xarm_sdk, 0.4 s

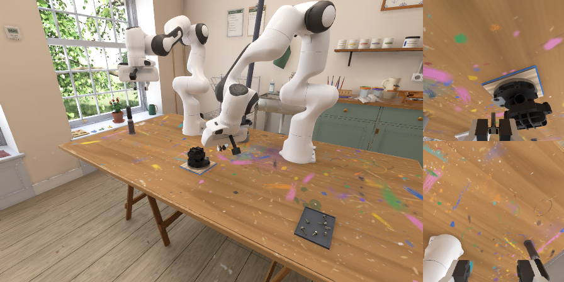R 432 -397 1111, 0 0 -100, 58 -82 0, 47. L 436 115 895, -17 -32 -93, 87 -50 1, 11. Camera 1137 532 1252, -77 -52 -37, -56 83 0
right.set_servo_cartesian([431.9, -397.2, 1111.0, 179.9, 0.0, 35.1])
right.set_gripper_position(497)
left.set_servo_cartesian([435.7, 115.4, 894.6, 179.2, 21.0, 59.9])
left.set_gripper_position(114)

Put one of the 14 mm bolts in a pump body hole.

right.set_servo_cartesian([432.0, -397.3, 1111.0, 179.9, 0.0, 35.2])
left.set_servo_cartesian([454.7, 47.0, 856.0, 178.9, 30.4, 60.6])
left.set_gripper_position(4)
